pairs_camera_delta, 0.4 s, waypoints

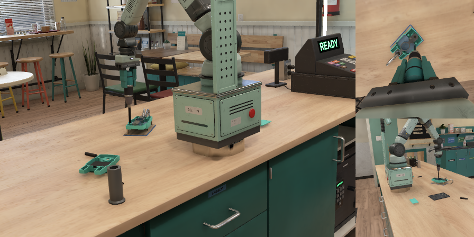R -203 -142 1917, 2 97 25, -69 19 -69, 36. Camera 552, -5 -97 -26

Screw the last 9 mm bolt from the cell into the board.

position x=+0 y=-4 z=-1 rotation rx=-0.1 ry=+0.1 rz=-0.1 grip=-36
